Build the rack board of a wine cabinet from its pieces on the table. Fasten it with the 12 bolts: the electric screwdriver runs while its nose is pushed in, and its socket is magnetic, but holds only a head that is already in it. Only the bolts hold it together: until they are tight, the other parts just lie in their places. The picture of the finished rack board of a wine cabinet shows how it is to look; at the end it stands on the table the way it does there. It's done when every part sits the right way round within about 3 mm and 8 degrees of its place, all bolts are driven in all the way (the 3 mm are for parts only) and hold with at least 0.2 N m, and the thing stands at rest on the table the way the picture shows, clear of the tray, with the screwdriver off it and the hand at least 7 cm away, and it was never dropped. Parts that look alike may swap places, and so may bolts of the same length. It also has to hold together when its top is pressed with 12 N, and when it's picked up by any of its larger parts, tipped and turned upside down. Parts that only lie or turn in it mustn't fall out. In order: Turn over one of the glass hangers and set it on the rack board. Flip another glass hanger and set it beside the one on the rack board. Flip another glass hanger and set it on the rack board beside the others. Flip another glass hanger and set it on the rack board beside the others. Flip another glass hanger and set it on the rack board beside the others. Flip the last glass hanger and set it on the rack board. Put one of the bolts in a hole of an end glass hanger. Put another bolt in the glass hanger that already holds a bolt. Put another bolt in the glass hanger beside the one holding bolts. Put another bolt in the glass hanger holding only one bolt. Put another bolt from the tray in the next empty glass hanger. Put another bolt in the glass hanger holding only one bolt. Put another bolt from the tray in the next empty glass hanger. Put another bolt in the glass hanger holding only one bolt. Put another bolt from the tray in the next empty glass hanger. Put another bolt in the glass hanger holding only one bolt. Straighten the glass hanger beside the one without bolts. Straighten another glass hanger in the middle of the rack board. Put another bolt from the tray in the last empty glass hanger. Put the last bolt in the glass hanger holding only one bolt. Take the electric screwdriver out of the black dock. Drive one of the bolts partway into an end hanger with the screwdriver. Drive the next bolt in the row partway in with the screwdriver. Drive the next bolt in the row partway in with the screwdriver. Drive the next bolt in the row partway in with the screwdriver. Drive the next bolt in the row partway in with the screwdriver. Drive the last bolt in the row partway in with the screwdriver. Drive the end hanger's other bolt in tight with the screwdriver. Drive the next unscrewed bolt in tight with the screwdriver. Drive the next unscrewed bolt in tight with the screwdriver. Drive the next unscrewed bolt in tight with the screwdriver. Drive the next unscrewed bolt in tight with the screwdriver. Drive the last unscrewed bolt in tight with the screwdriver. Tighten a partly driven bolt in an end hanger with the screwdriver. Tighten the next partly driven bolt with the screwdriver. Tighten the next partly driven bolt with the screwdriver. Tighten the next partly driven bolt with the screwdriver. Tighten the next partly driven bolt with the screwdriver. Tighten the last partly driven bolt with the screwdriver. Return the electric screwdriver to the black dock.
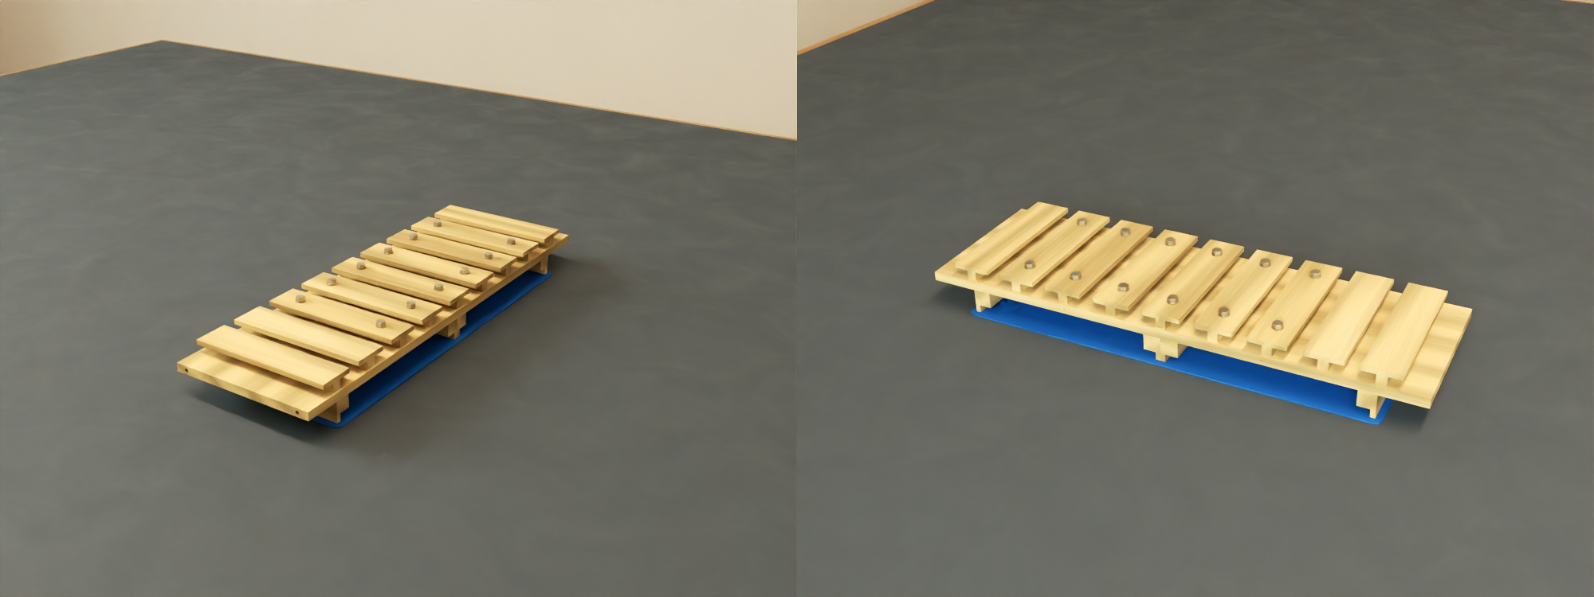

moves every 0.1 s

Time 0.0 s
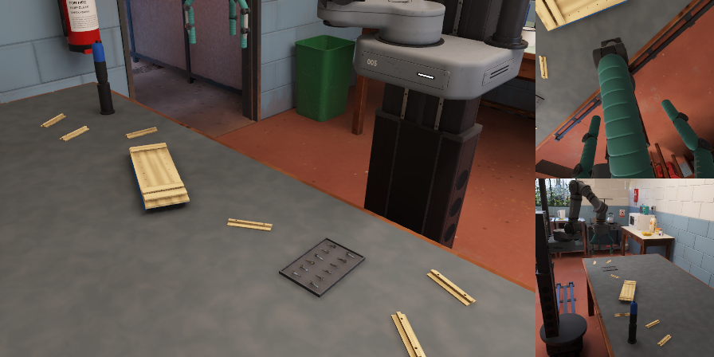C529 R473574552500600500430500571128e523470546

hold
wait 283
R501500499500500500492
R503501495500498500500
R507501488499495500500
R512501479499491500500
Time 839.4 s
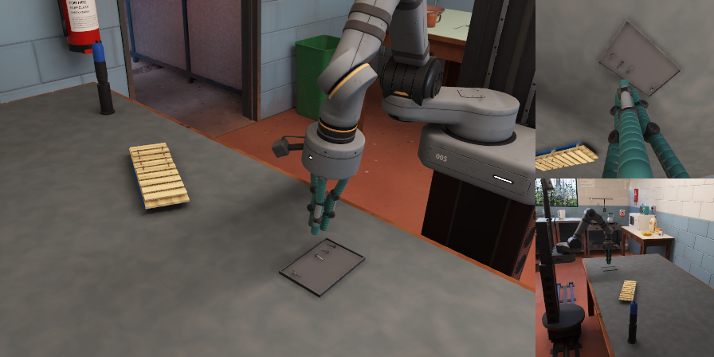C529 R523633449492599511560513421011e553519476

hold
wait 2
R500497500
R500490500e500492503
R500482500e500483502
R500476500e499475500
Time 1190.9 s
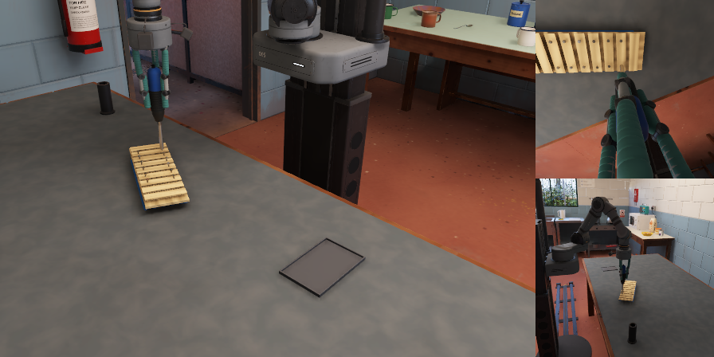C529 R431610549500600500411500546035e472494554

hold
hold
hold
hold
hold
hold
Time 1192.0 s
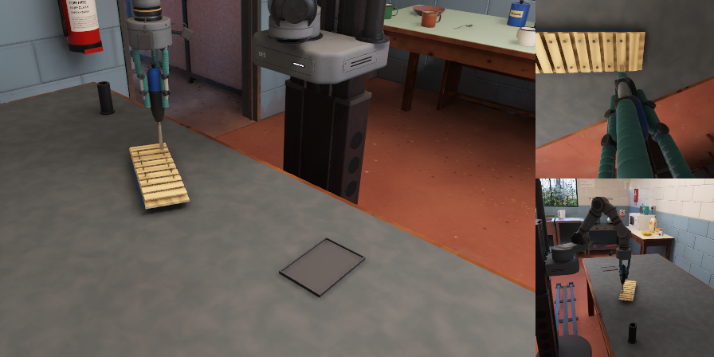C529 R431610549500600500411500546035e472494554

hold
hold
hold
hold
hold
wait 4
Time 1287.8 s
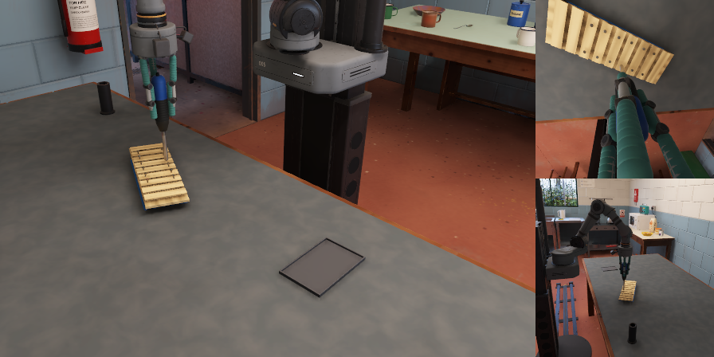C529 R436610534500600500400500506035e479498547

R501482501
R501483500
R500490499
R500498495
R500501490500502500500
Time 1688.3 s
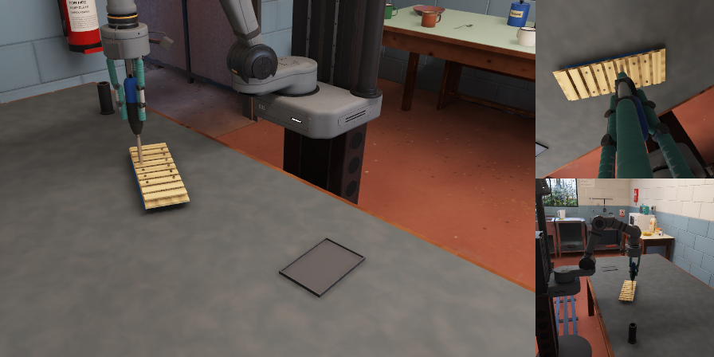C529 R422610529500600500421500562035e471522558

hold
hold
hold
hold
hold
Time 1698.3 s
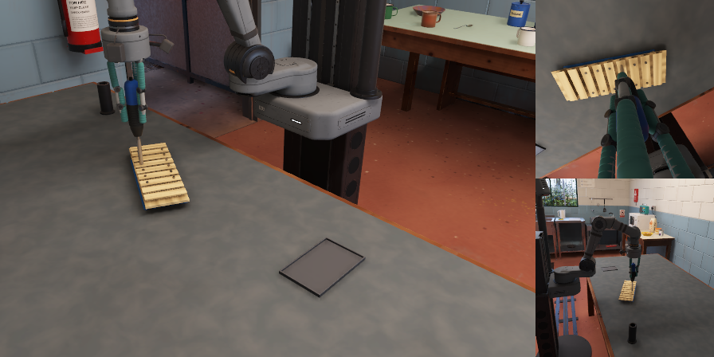C529 R422611529500600500420500559035e469523560

R500492499500494500500
R500477499
R501477499
R502486501
R498498504
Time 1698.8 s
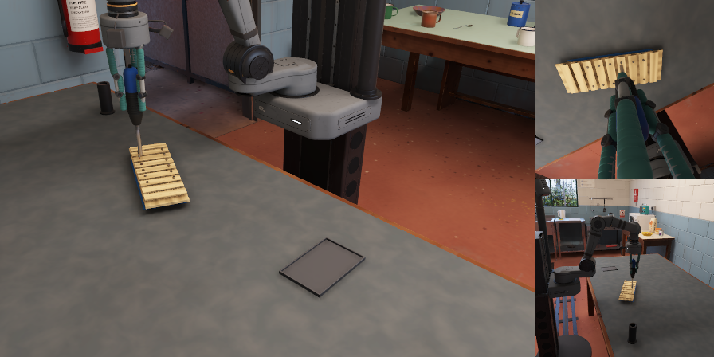C529 R422604529500600500417500556035e471522562

R494502508500502500500
R492503512500503500500
R491503514500504500500
R492503513500503500500
R493503511501503500500
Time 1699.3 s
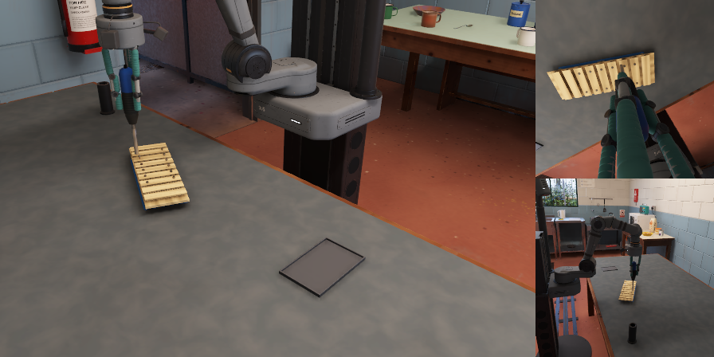C529 R418606535500600500420500561035e468522564

R496501507
hold
R500499500
hold
hold
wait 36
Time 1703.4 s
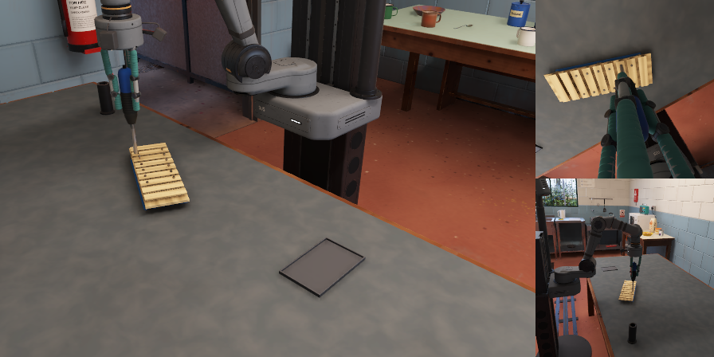C529 R417606536500600500421500562035e468522564

R503500501499503500500
R506501502499505500500
R506501502
hold
hold
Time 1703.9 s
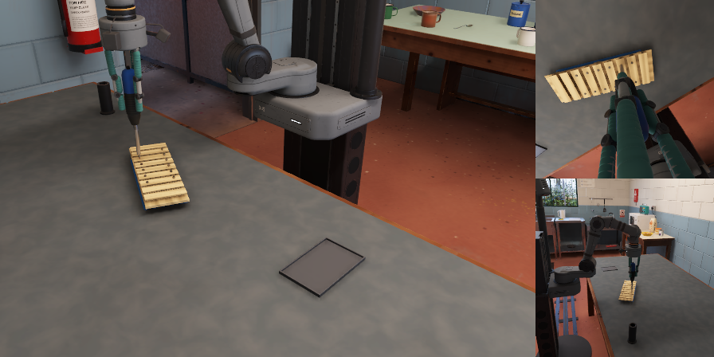C529 R419607537500600500424500565035e470522565

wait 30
R501498501
hold
hold
hold
hold
hold
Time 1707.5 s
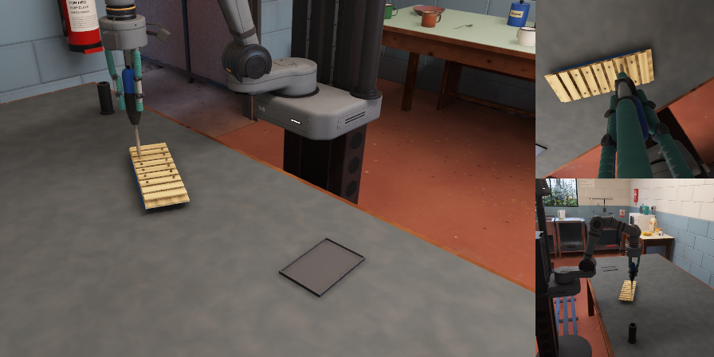C529 R419607537500600500424500565035e470522565

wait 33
R500500500
R500502500
R500504500e501506500
hold
R501500500
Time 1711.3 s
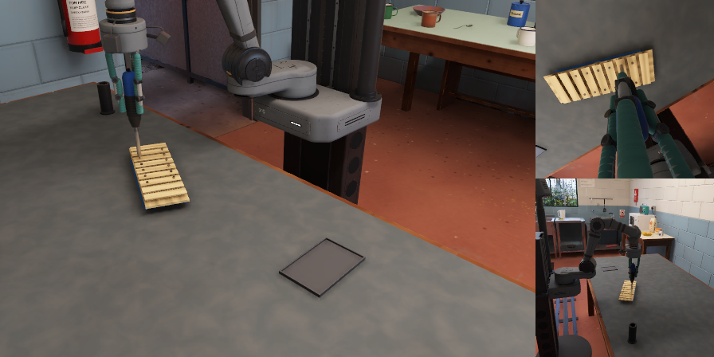C529 R419608537500600499424500565035e470523565

hold
hold
R500499500
hold
hold
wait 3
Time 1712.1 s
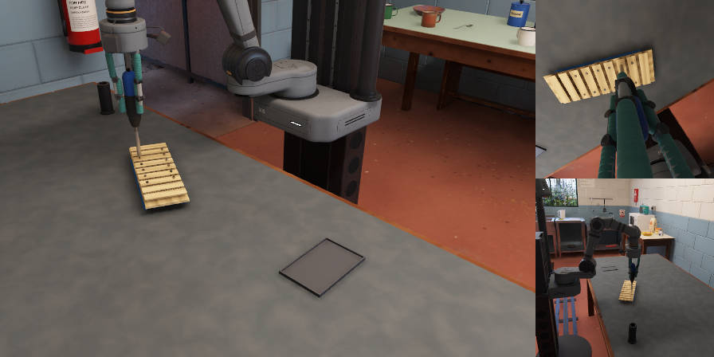C529 R419608537500600500424500565035e470523565

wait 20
R500499499
R500498498
hold
hold
hold
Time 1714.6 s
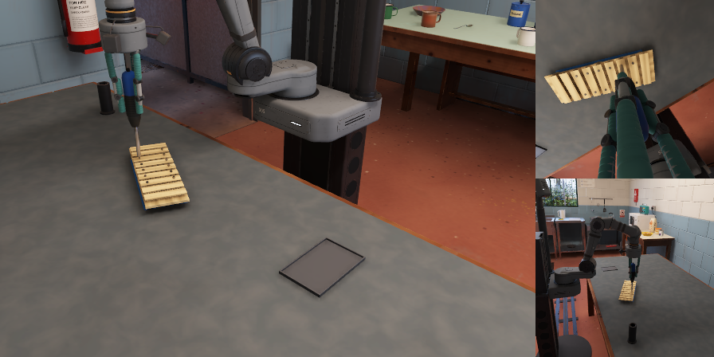C529 R419608537500600500424500565035e470523565

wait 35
R500500500
R500501500
hold
hold
R500500500
hold
hold
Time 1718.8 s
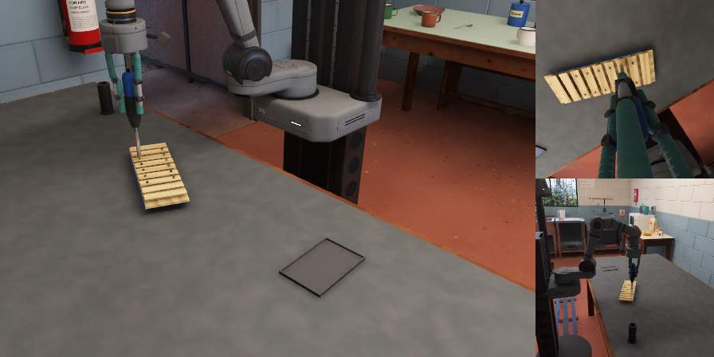C529 R419609537500600500424500565035e469523564

hold
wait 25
R500502500e501505501
R500505500
R500506500
hold
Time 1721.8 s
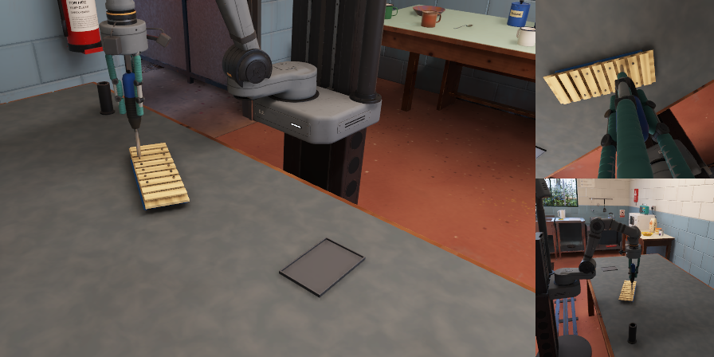C529 R419609537500600500424500565035e470525565

hold
hold
hold
hold
hold
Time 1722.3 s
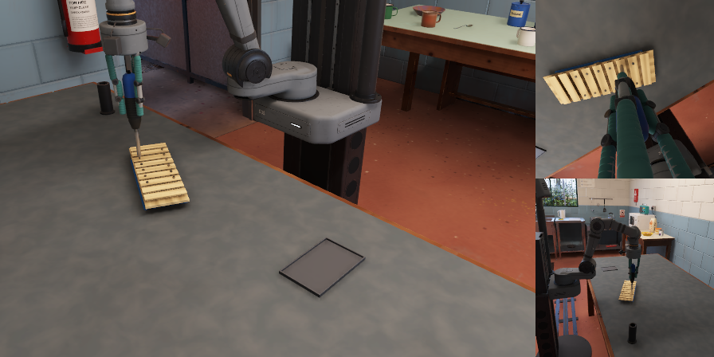C529 R419610537500600499424500565035e470525565

hold
hold
hold
hold
hold
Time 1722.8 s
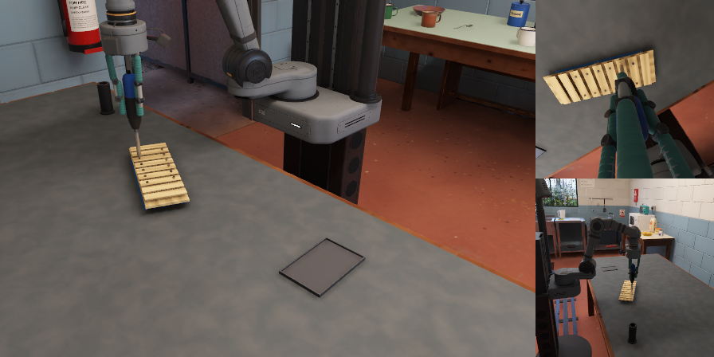C529 R419610537500600500424500565035e470525565

hold
hold
hold
hold
hold
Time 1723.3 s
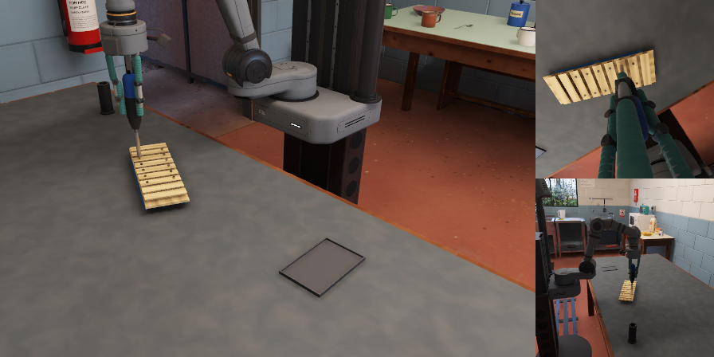C529 R419610537500600500424500565035e470525565

hold
hold
hold
hold
hold
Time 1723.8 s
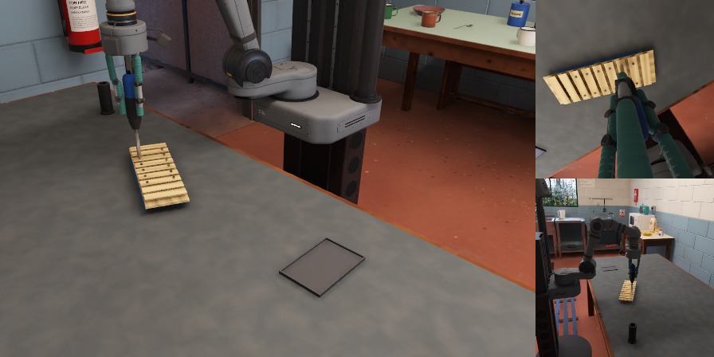C529 R419610537500600500424500565035e470525565

hold
hold
hold
hold
hold
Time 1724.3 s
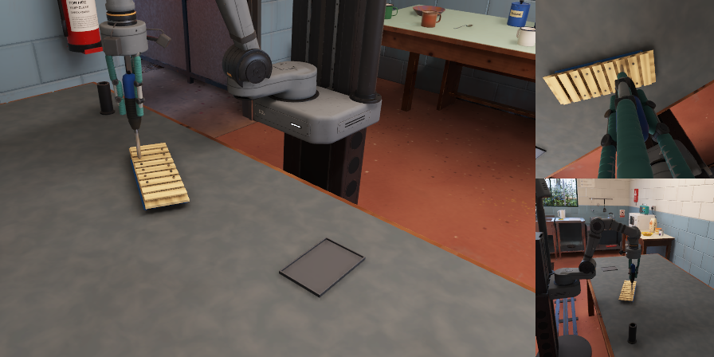C529 R419610537500600500424500565035e469525565

R500503500
R500504500
hold
R500503499
R500504499
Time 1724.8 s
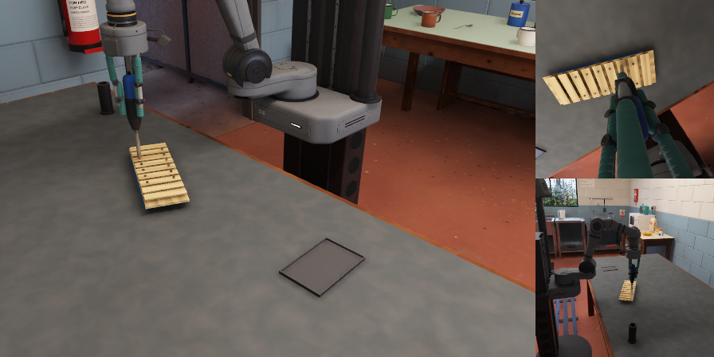C529 R419610537500600500424500565035e469525565

hold
hold
R500503500
R500504500
hold
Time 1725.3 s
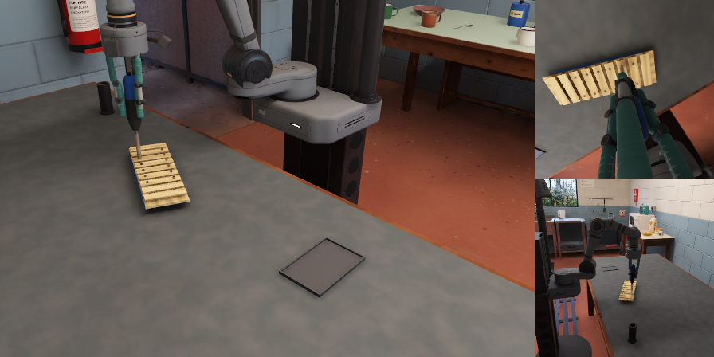C529 R419611537500600500424500565035e469525564

hold
hold
R500504500
hold
hold
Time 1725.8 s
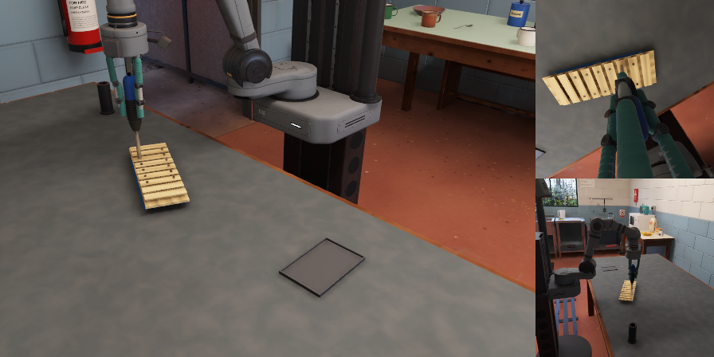C529 R419611537500600499424500565035e470525564

hold
hold
R500504499
hold
hold
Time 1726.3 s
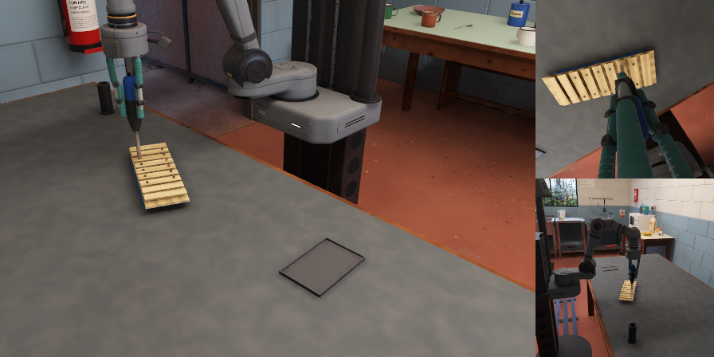C529 R419611537500600500424500565035e469525564

R500504500
hold
hold
hold
R500504500500501500500
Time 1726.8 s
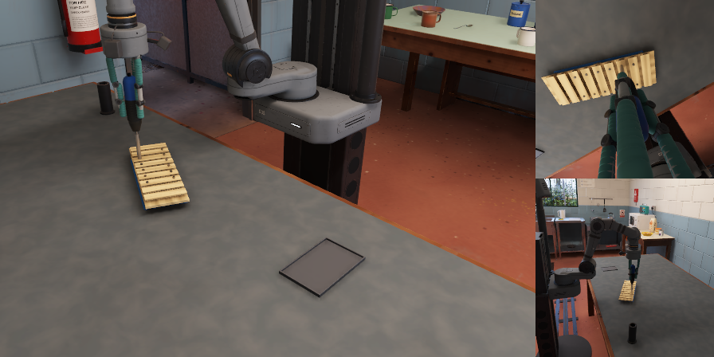C529 R419611537500600500423500564035e469525564

hold
hold
hold
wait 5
Re497504505
hold
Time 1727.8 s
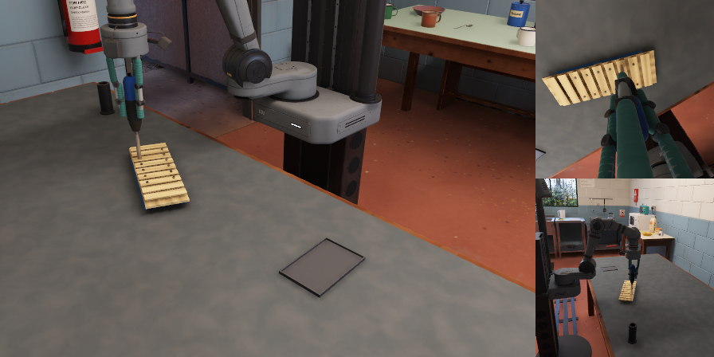C529 R419611537500600500424500565035e469525565

hold
hold
hold
hold
hold
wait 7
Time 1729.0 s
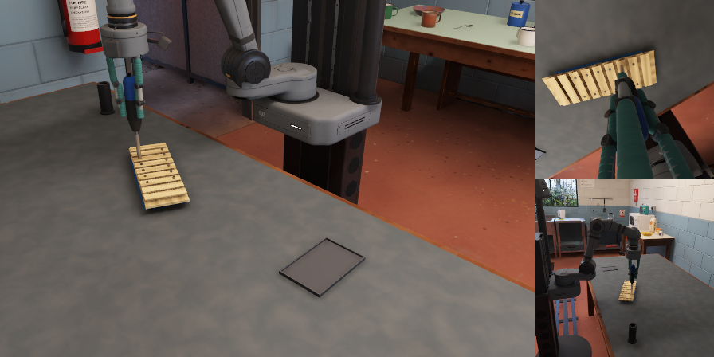C529 R419611537500600499424500565035e469526566

hold
hold
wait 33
R499504499500498500500
R499504499500494500500
R499495499500493500500
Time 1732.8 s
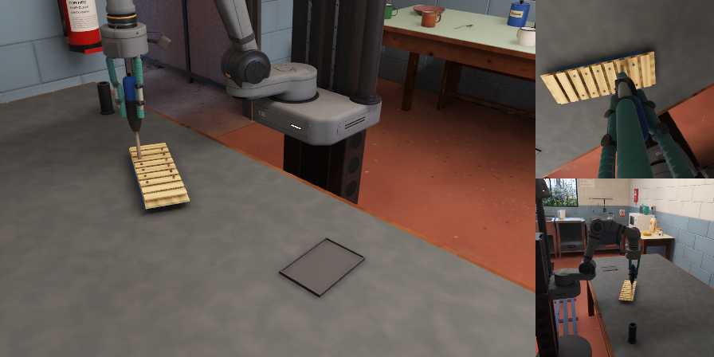C529 R419611537500600500421500561035e469526566

R500480500
R500477500
R500484500
R498495502500501500500
R495501506500502500500
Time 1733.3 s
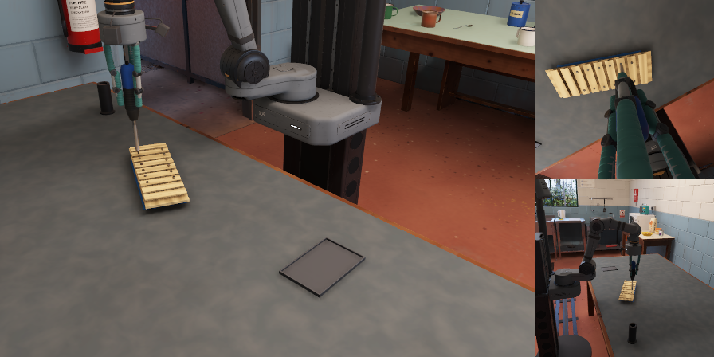C529 R418604537500600499420500560035e469525567

R493503511500503500500
R492504514500503500500
R491504513501504500500
R492503511
R495501507501502500500
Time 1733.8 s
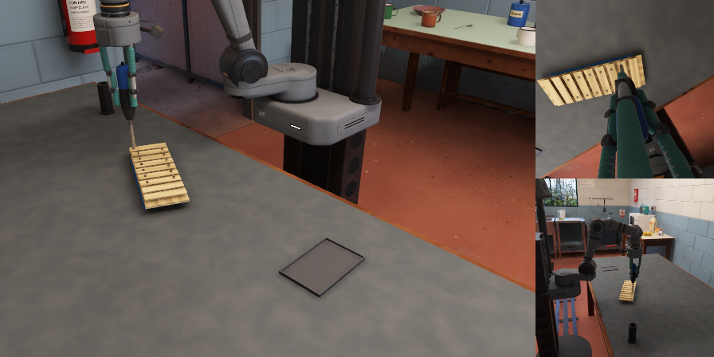C529 R414607543500600500424500565035e467526569

R498499503500501501500
hold
hold
hold
hold
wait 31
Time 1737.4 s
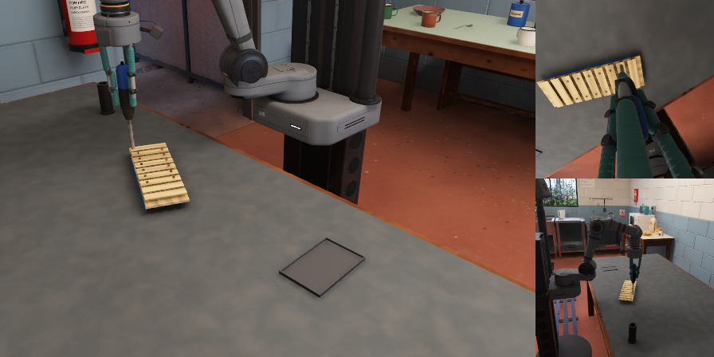C529 R414606544499600500424499565035e467526569

R501499501500497500500
R502499501500494500500
R503499501500489500500
R505500501500486499500
R505500501500484499500
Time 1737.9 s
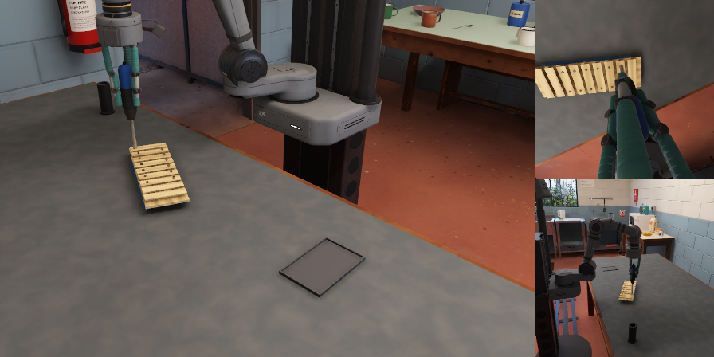C529 R415607544500600500414500551035e467525570

R505499500500484500500
R504499500500486500500
R504500501500490500500
R502500501500494500500
hold
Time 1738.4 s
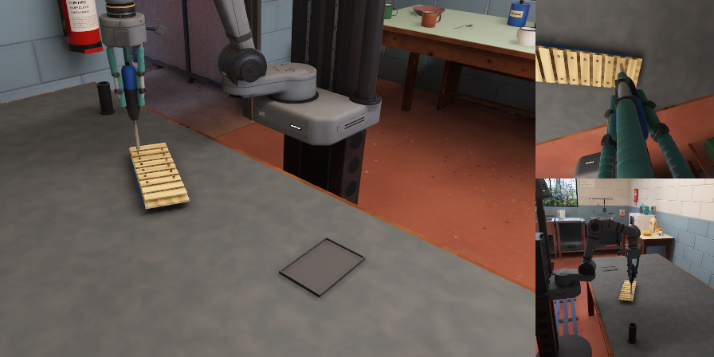C529 R417607544500600500406500533035e469525572

hold
hold
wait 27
R499499499
hold
hold
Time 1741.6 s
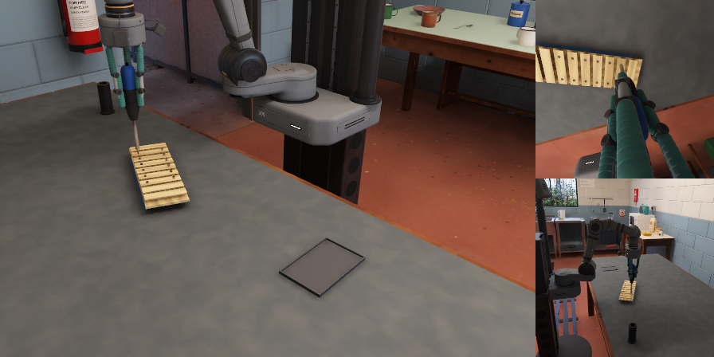C529 R416607544500600500406500533035e468525571

hold
hold
hold
hold
hold
hold
hold
hold
hold
hold
hold
hold
hold
hold
hold
hold
hold
hold
hold
hold
hold
hold
hold
hold
hold
hold
hold
hold
hold
hold
hold
hold
hold
hold
hold
hold
hold
hold
R501499500
hold
R501498500
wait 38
R501501500
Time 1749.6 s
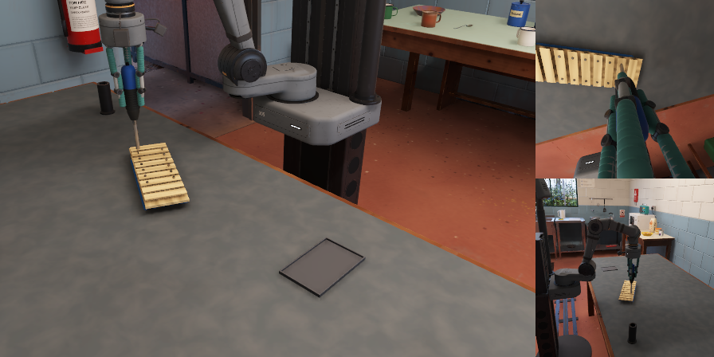C529 R417607544500600500406500533035e468525571

R501504500e500505501
R500505500
hold
hold
R500501500
hold
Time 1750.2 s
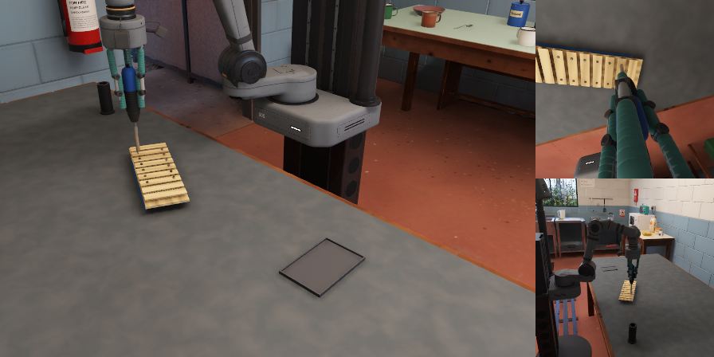C529 R417608544500600500406499533035e468526572

hold
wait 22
R500498500
R500493500
R498490500
R494494498499500499500
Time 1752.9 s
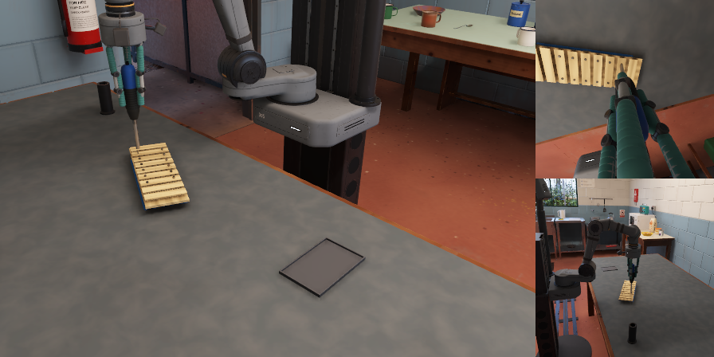C529 R416606544500600500406500533035e468526572

R493499497
R495501498
hold
hold
hold
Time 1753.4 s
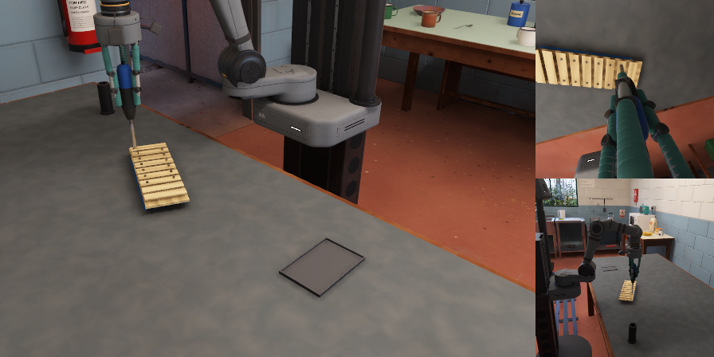C529 R414606543501600499406501533035e466527571

hold
hold
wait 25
R501499501
R502500502501502500500
R504501502501503500500
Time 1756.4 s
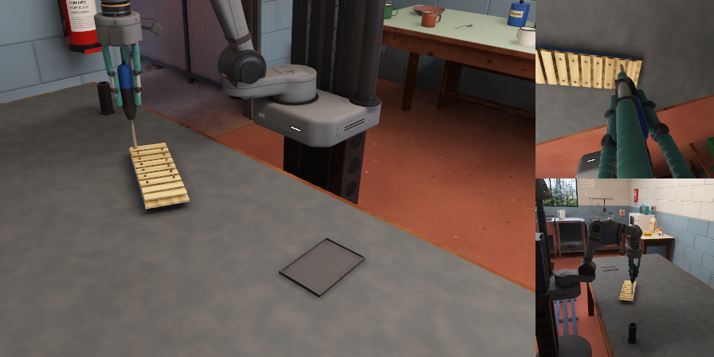C529 R415606544501600500406501535035e466527571

R505501502500503501500
R504500502500503501500
hold
R501499500
hold
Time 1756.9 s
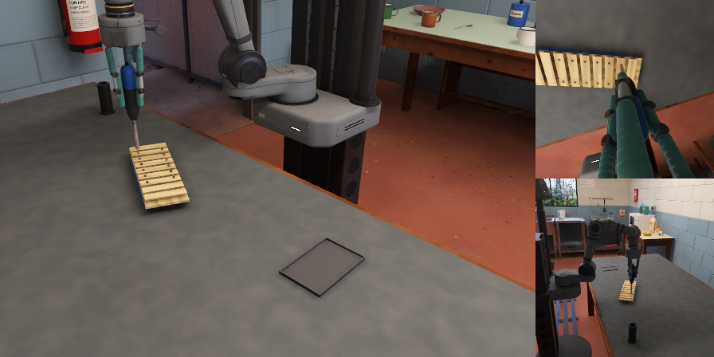C529 R416607544500600500407500538035e468526572

hold
R500499500
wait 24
R500500500
R500502500e500504499
R501504500
hold
